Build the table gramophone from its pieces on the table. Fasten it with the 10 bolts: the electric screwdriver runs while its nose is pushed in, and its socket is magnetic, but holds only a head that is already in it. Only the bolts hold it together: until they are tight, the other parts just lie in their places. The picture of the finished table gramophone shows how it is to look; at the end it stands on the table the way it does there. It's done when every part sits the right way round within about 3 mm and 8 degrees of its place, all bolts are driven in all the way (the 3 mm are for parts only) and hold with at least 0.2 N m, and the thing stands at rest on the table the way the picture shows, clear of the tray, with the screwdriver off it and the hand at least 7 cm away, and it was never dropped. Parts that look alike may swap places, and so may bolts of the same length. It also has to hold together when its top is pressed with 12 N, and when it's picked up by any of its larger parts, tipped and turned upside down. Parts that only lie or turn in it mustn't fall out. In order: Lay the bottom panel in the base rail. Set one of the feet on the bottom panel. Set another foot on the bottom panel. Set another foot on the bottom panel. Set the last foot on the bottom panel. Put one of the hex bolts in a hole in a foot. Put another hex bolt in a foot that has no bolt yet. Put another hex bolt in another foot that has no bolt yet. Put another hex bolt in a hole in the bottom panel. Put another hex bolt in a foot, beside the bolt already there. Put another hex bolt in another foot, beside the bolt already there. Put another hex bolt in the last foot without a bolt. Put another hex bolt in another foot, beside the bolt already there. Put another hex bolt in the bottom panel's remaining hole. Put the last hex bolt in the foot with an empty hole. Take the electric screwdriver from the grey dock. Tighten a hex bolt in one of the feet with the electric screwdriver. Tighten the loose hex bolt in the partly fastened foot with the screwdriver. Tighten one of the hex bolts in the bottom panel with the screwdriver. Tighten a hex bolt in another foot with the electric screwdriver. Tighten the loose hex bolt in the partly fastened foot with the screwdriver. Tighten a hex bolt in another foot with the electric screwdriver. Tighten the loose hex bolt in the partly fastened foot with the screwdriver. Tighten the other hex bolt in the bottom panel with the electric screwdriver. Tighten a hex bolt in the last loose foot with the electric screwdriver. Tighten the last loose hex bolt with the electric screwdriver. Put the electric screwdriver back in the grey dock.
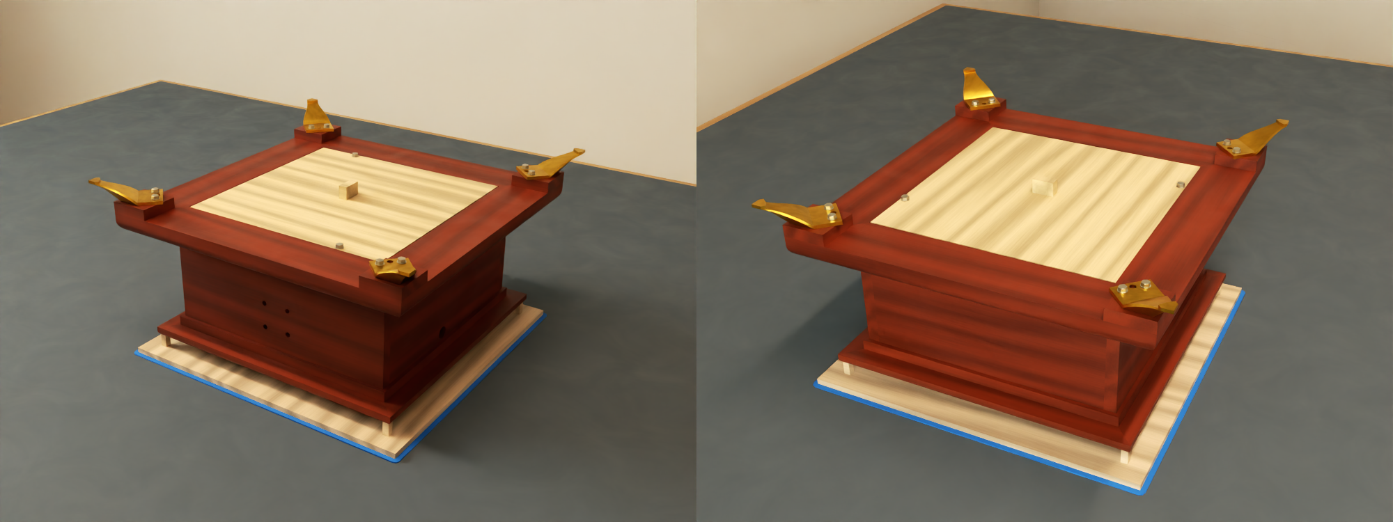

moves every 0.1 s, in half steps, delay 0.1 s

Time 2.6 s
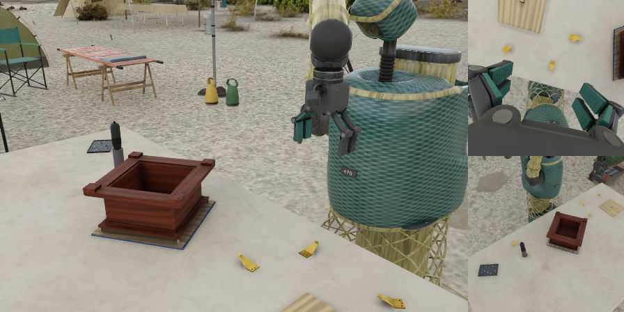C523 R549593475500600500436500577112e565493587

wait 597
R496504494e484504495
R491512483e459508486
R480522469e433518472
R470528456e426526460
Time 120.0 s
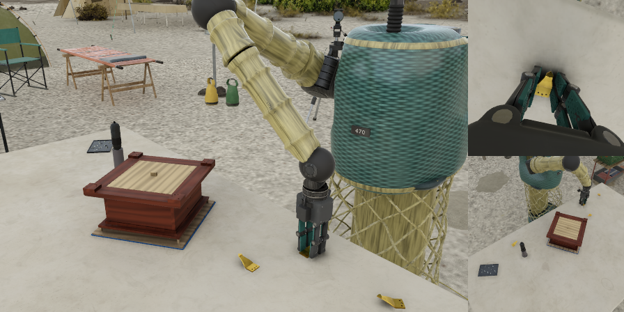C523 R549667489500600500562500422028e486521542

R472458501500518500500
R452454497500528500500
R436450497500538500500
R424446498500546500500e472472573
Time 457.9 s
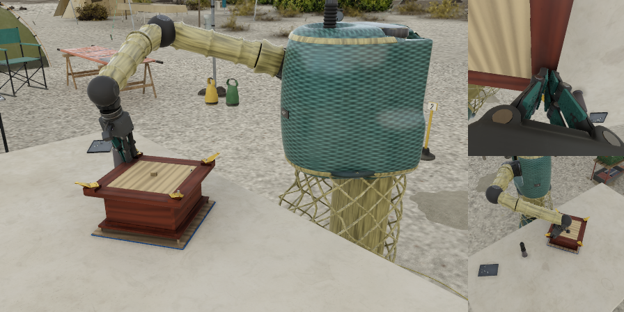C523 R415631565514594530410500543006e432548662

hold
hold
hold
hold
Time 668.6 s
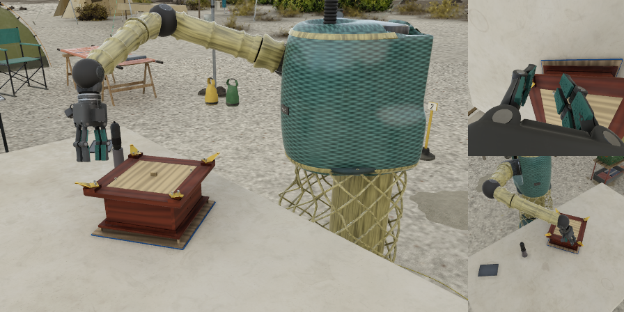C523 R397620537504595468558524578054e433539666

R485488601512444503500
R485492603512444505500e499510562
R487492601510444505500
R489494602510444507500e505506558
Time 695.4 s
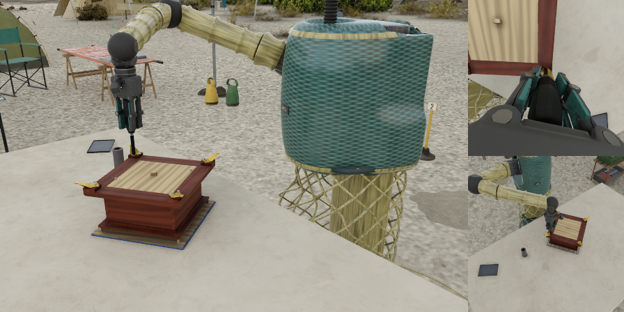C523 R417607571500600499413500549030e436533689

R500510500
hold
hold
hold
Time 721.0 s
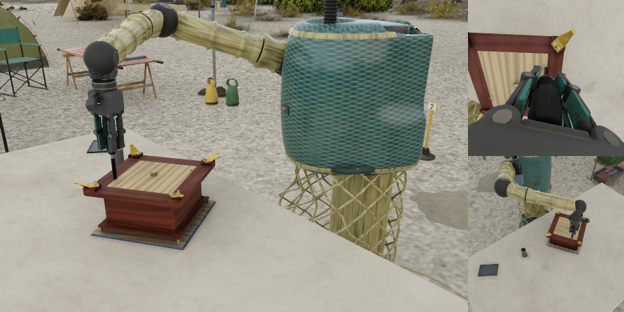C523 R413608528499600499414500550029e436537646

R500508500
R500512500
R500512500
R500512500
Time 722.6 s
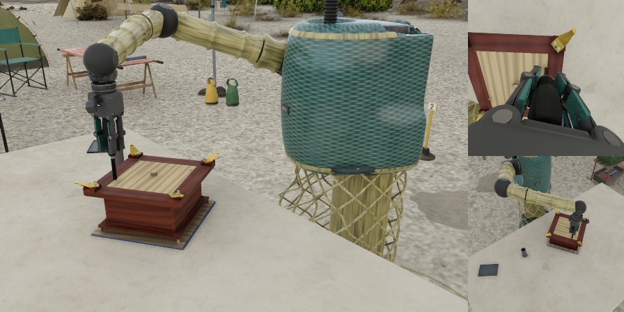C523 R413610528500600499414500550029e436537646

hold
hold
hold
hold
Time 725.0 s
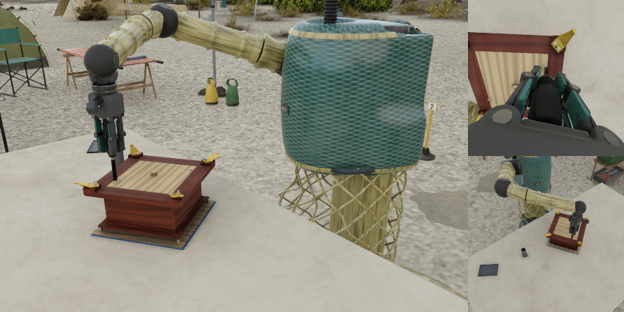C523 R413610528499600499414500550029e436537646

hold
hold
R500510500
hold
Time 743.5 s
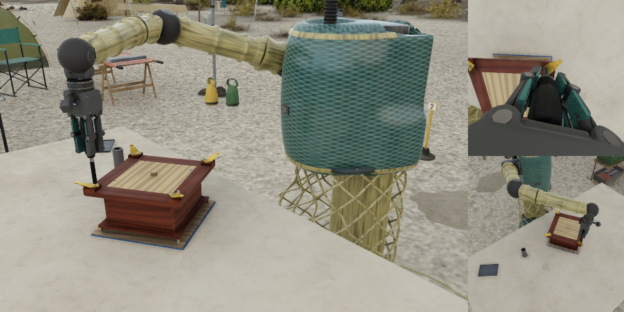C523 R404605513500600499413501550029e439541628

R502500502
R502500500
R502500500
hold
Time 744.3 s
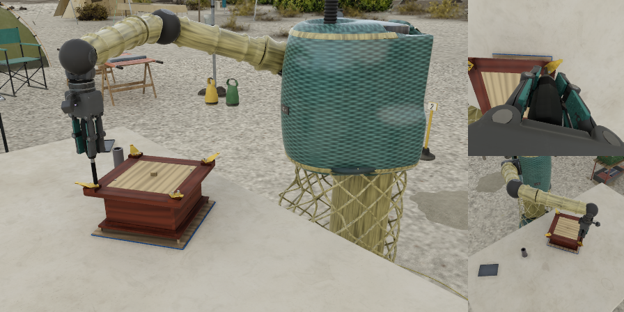C523 R404605513500600499413500550029e439541628

R500512500
hold
R500510500
hold
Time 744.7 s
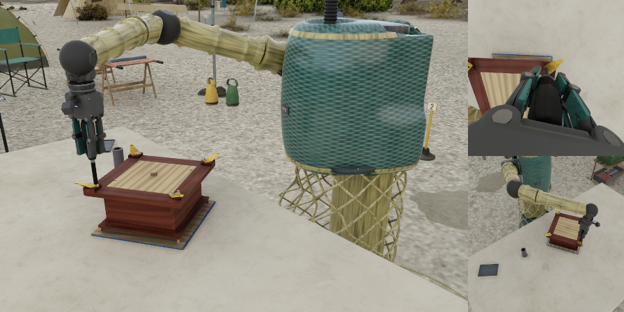C523 R404606513500600499413500550029e439541629

hold
R500510500
hold
hold
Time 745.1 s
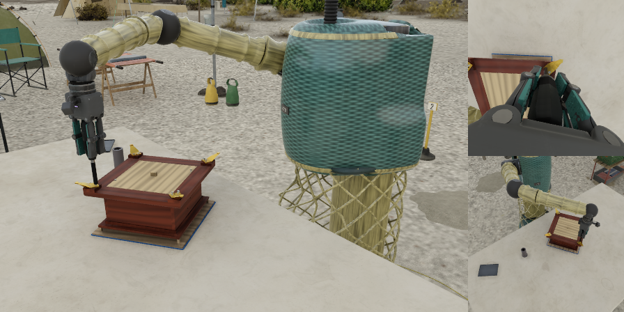C523 R404606513500600499413500550029e439541629

R500510500
hold
hold
hold
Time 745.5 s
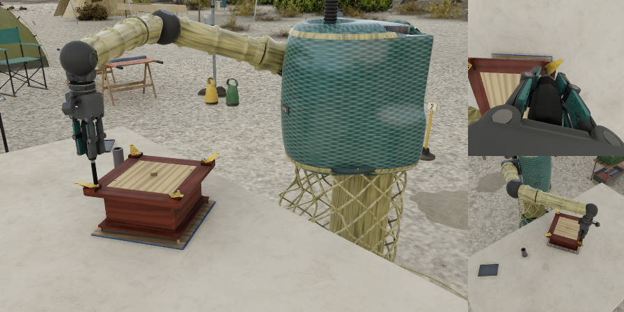C523 R404606514500600499413500550029e439541629

hold
R500510498
hold
hold
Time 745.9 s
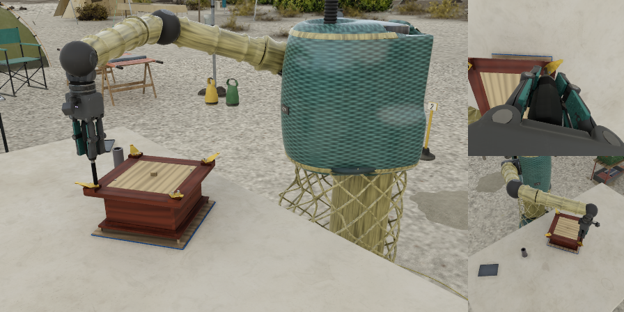C523 R404607513500600499413500550029e439541629

R500510500
hold
hold
R500510498
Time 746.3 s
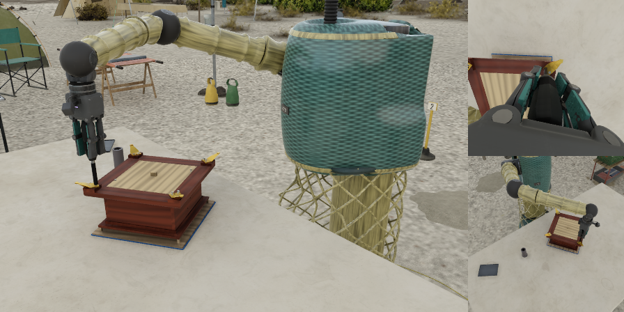C523 R404607514500600499413500550029e439541629

hold
hold
R500510500
hold
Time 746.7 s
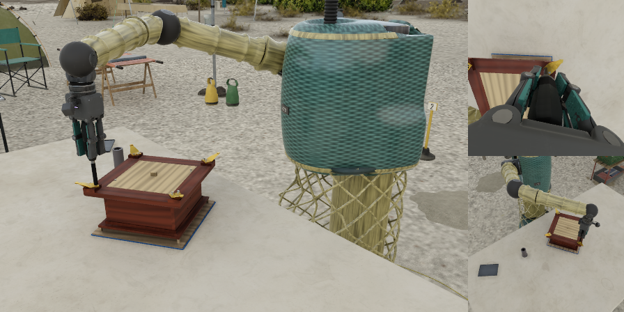C523 R404607513500600499413500550029e439541628

hold
R500510498
hold
hold
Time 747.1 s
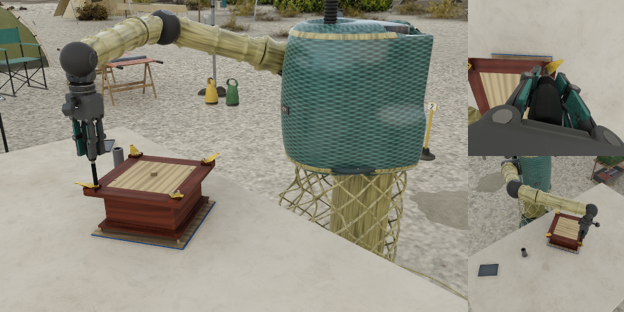C523 R404607513500600499413500550029e439541628

hold
hold
R500510500
hold
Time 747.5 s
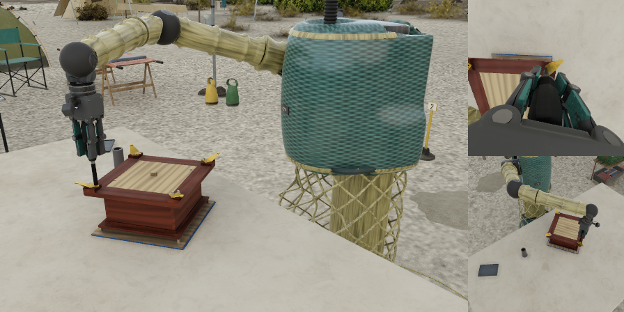C523 R404607513500600499413500550029e439541628

R500510498
hold
hold
hold
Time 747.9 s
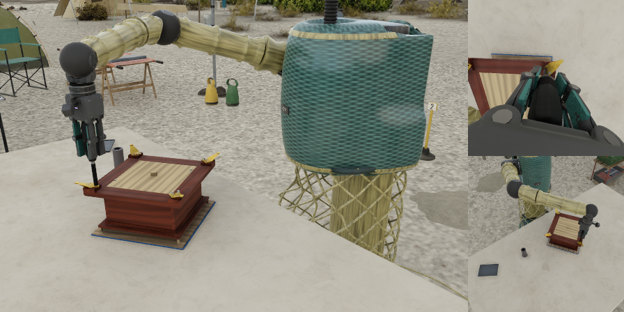C523 R404607513500600499413500550029e439541628

R500510500
hold
hold
hold
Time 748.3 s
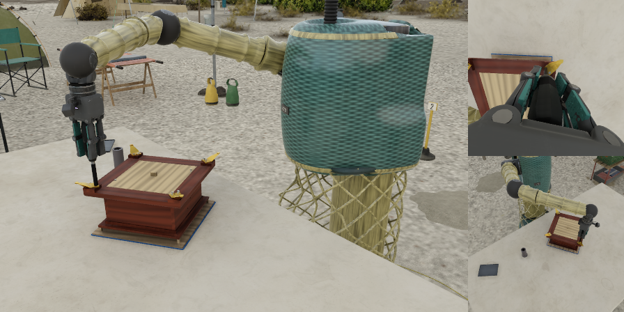C523 R404607513500600499413500550029e439541629

R500510500
R500512500
hold
R500512500
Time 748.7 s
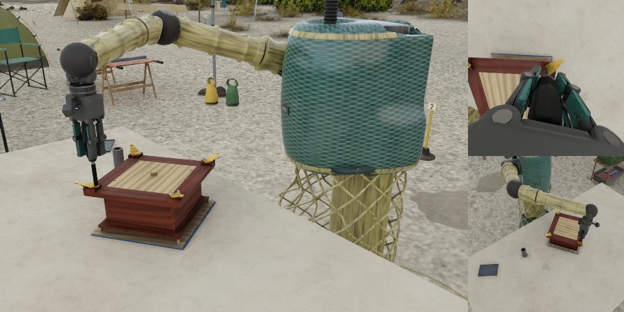C523 R404607513500600499413500549029e439541629

hold
hold
hold
hold
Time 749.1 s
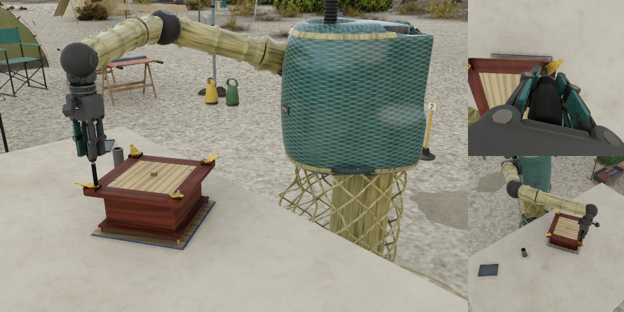C523 R404607513500600499413500550029e439541629

hold
hold
hold
hold
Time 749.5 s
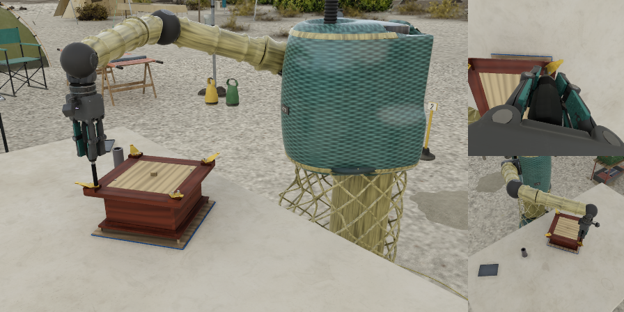C523 R404607513500600499413500550029e439541629

hold
hold
hold
hold
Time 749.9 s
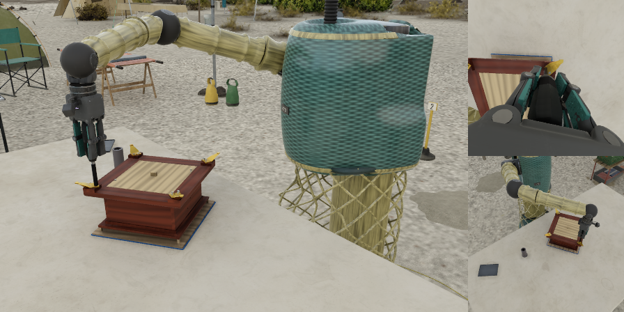C523 R404607513500600499413500550029e439541629

hold
hold
hold
hold
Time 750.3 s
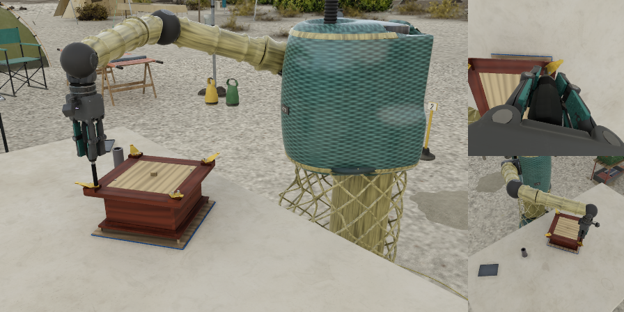C523 R404607513500600499413500550029e439541629

hold
hold
hold
hold
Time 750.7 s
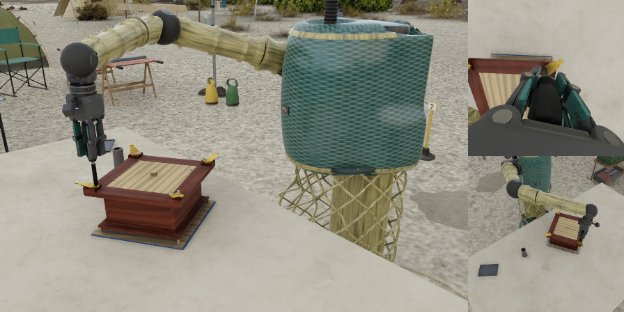C523 R404607513500600499413500550029e439541629

hold
hold
hold
hold
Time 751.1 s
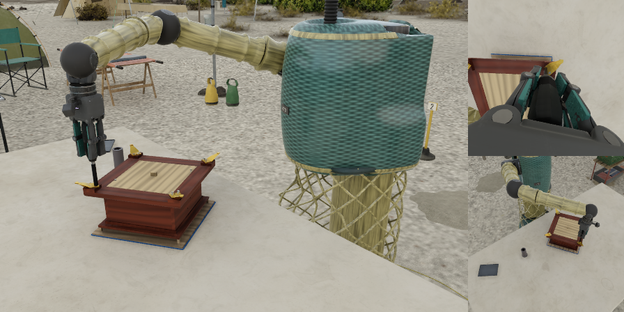C523 R404607513500600499413500550029e439541629

hold
hold
hold
hold
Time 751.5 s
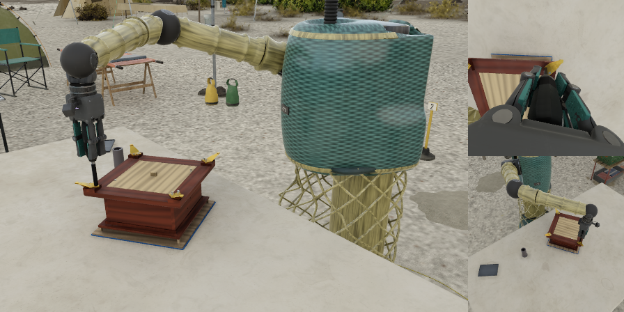C523 R404607513500600499413500550029e439541629

hold
hold
hold
hold
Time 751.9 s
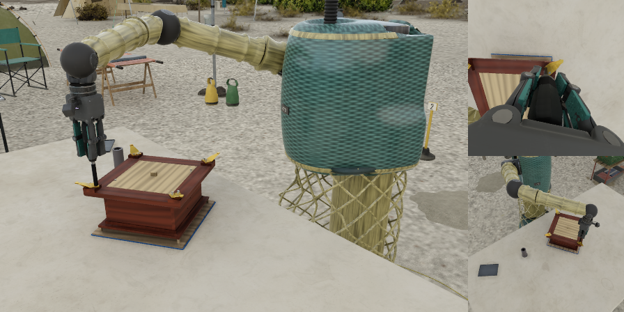C523 R404607513500600499413500550029e439541629

hold
hold
hold
hold
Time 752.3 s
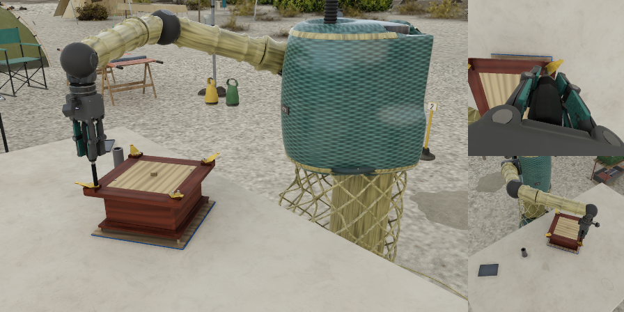C523 R404607513500600499413500550029e439541629

hold
hold
hold
hold
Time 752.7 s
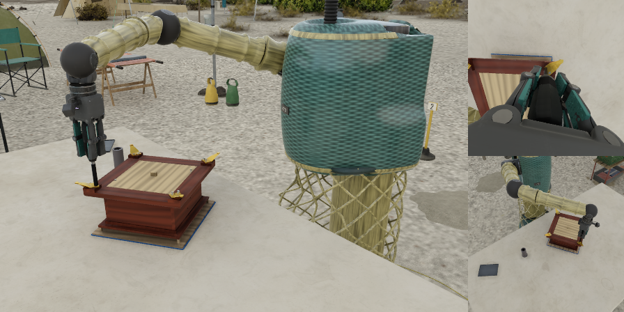C523 R404607513500600499413500550029e439541629

hold
hold
hold
hold
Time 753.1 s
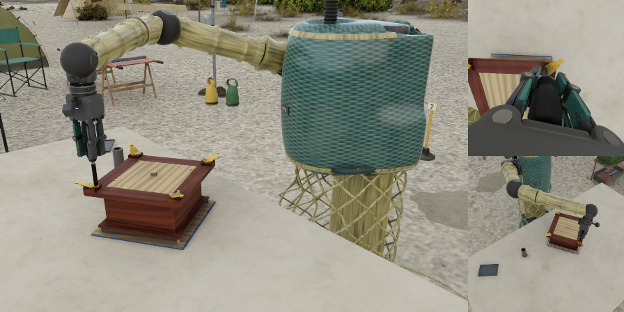C523 R404607513500600499413500550029e439541629

hold
hold
hold
R500504500
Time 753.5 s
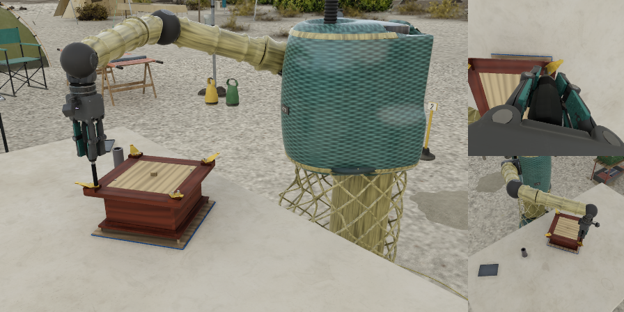C523 R404607513500600499413500550029e439541629

R500496500
R502488500
R502484498
R502480500e500498500
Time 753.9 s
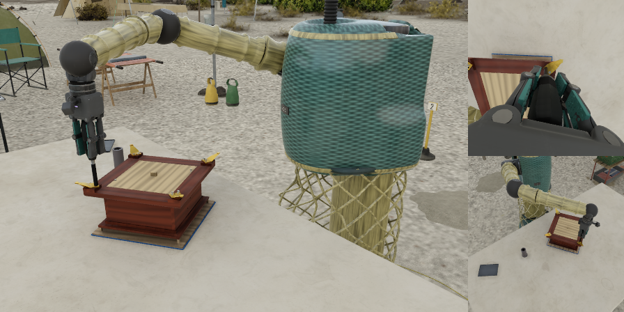C523 R404606513500600499413500550029e439540629

R502480500
R496492506
R491498510
R491498514
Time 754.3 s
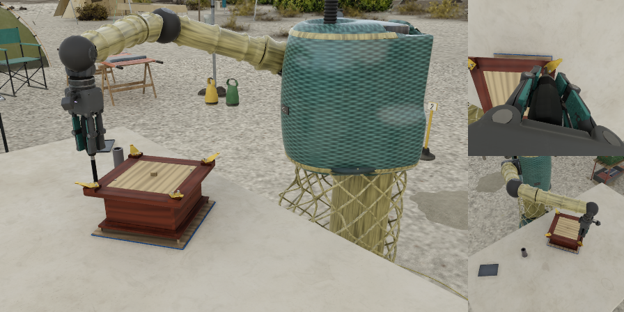C523 R404603514500600499413500550029e439540629

R491498514
R493500510
R498504502
R500504498
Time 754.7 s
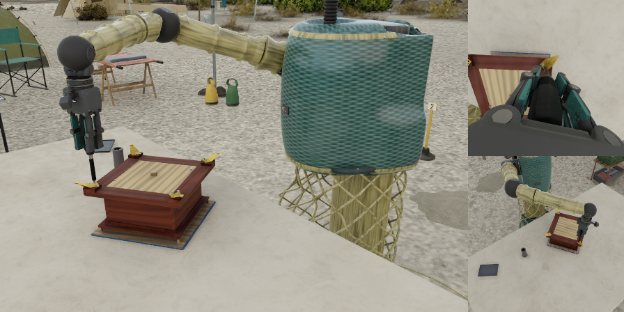C523 R402604516500600499413501550029e439540631

R502504500
hold
hold
R500500502
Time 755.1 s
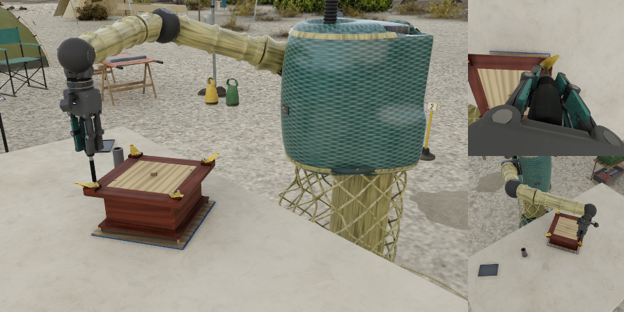C523 R402605516500600500413500550029e439540631

hold
R502502502
hold
R502502500
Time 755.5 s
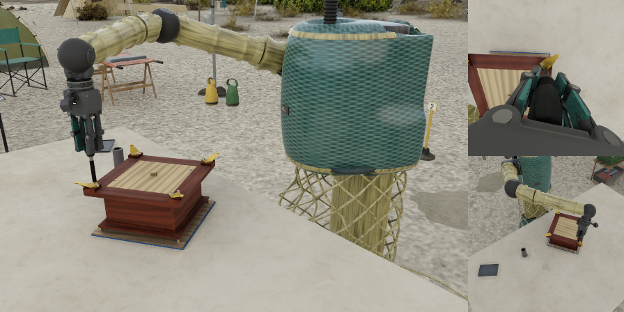C523 R402605517500600499413500550029e438540632

R500504500
R500508498
R500512498
R502512498
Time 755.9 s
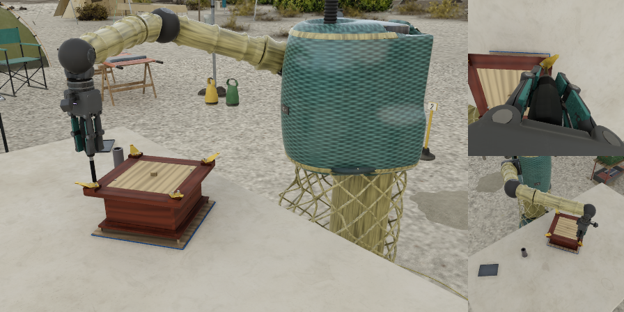C523 R402605517500600499413500550029e438540632

R502512500
hold
hold
R500510498
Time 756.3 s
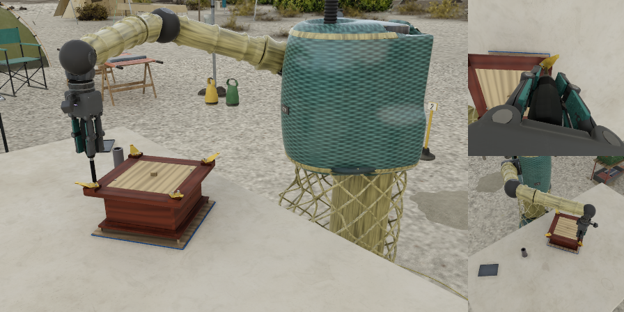C523 R403606517499600499413500550029e438540632

hold
hold
R500510500
hold
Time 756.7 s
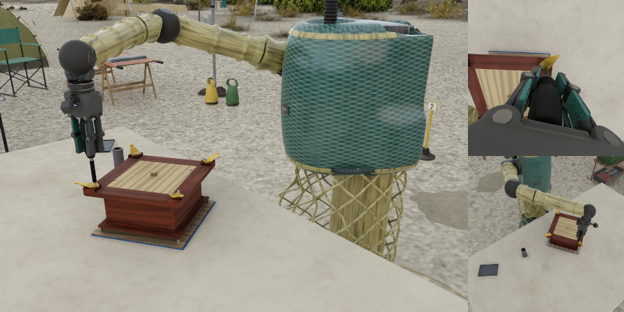C523 R402606517500600500413500550029e439540631

hold
hold
hold
hold
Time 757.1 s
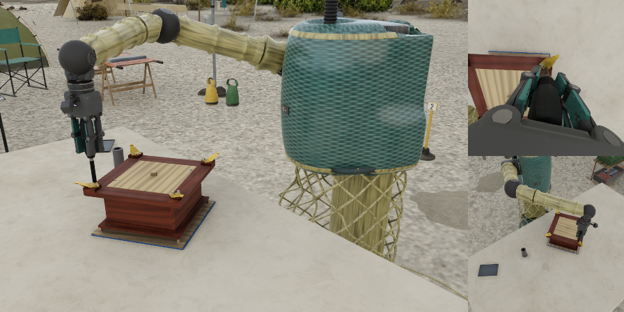C523 R402606517500600499413500550029e438540632

hold
hold
R500510500
R500510498
